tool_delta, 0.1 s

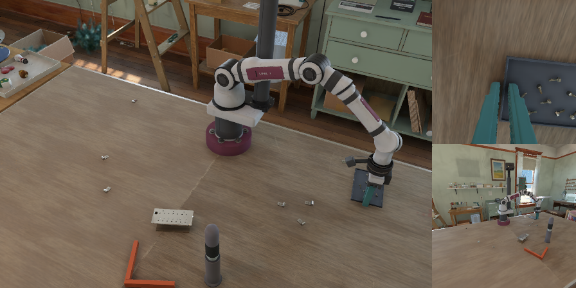R 464 943 786, 0 100 -1, 33 1 94, 11. Camera 1718, -1 67 75, 100 1 0

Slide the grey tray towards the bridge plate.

R501500501499500498507
